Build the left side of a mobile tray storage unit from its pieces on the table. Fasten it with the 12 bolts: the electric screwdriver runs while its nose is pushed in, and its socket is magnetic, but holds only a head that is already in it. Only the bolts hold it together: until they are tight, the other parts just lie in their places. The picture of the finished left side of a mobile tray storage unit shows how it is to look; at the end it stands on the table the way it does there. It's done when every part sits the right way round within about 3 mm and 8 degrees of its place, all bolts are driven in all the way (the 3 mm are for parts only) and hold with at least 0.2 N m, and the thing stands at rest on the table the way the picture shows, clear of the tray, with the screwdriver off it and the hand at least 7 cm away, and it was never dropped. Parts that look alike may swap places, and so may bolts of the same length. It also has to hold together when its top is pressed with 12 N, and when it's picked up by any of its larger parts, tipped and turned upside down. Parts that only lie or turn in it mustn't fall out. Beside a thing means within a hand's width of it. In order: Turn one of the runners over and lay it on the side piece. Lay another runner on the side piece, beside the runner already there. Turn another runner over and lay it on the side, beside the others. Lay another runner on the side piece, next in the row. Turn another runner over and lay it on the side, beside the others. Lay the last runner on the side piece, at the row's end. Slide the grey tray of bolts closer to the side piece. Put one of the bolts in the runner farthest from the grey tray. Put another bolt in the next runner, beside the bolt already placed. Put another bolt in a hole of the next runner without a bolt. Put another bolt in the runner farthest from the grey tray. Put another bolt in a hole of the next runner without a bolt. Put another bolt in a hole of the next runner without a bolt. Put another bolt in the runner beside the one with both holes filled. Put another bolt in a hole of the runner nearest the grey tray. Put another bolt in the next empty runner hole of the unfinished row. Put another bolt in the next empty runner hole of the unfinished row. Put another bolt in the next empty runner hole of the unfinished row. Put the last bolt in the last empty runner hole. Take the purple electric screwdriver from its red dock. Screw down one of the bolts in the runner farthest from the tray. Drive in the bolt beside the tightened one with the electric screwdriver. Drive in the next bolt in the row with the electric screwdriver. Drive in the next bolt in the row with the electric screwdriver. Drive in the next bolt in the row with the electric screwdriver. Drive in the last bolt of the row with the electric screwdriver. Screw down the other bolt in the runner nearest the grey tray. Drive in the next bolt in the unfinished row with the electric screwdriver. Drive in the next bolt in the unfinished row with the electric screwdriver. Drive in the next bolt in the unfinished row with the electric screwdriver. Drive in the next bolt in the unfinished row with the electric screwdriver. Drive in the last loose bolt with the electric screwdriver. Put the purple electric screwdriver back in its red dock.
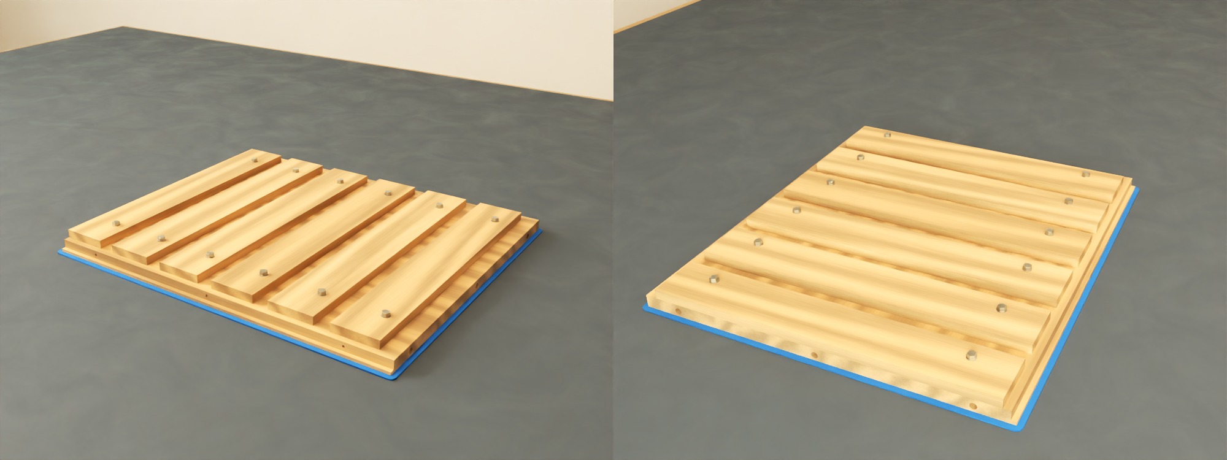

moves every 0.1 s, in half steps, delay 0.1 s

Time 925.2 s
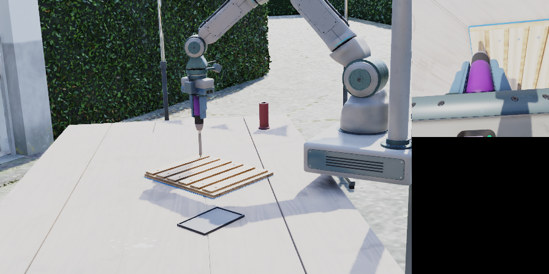C514 R487604719500600501570501429031e559496708

hold
hold
hold
R502508500
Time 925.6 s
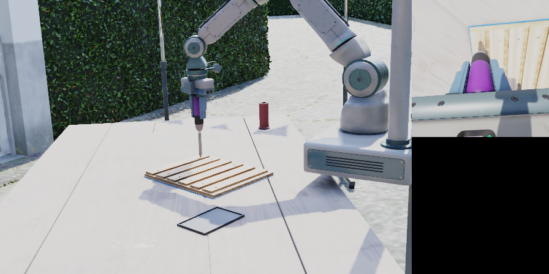C514 R486604719500600500570500429031e559496708

hold
R502510500
hold
hold
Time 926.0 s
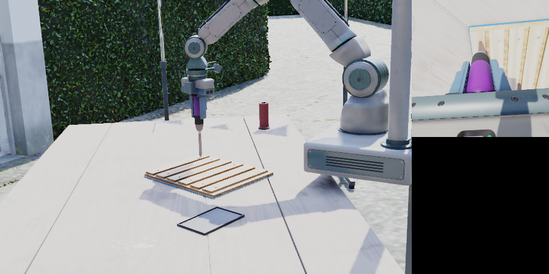C514 R487604719500600500570501429031e559496708

hold
hold
hold
hold
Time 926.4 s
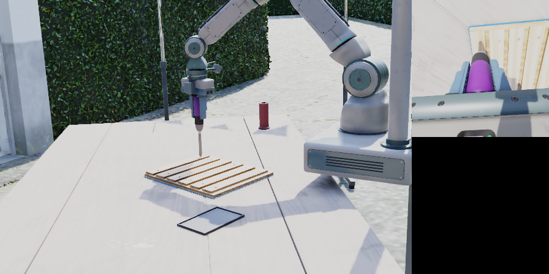C514 R487604719500600500570501429031e559496708

R502510500
hold
hold
hold
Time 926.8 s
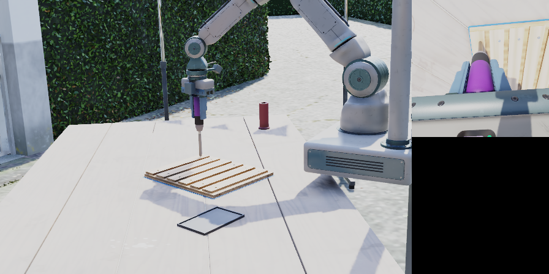C514 R487604719500600500570501429031e559496708

hold
R500510500
hold
hold
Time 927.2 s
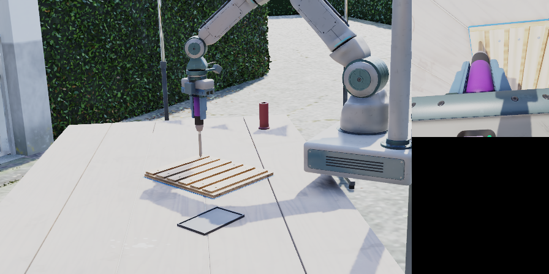C514 R486604719500600500570500429031e559496708

hold
hold
hold
R501510498
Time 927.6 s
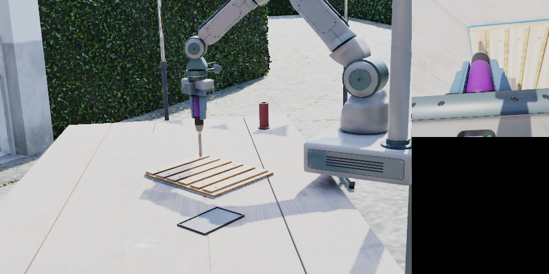C514 R486605719500600500570500429031e559496708

hold
hold
hold
hold
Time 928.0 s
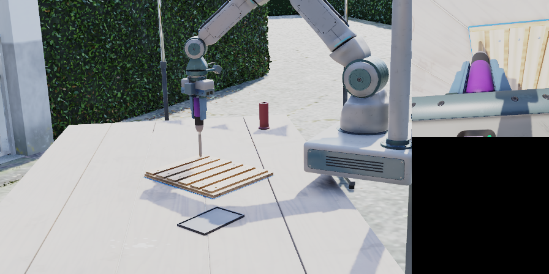C514 R486605719500600501570501429031e559496708

hold
hold
R502510500
hold
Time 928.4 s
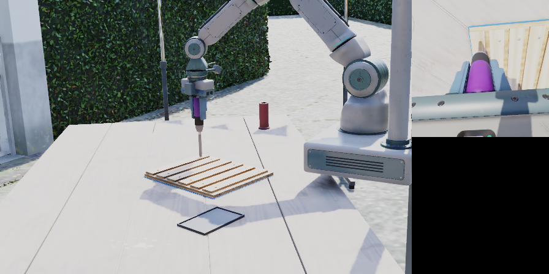C514 R486605719500600501570501429031e559496708

hold
hold
hold
R500510500
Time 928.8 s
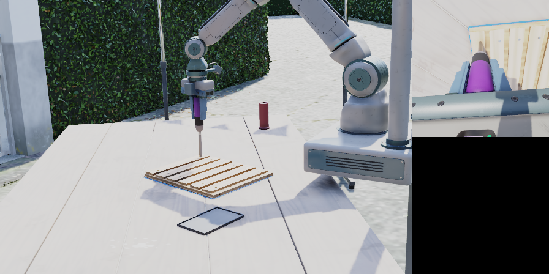C514 R487605719500600501570501429031e559496708

hold
hold
hold
hold
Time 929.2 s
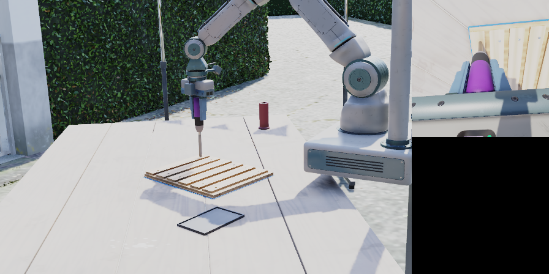C514 R486605719500600500570500429031e559496708

hold
hold
R502510500
hold
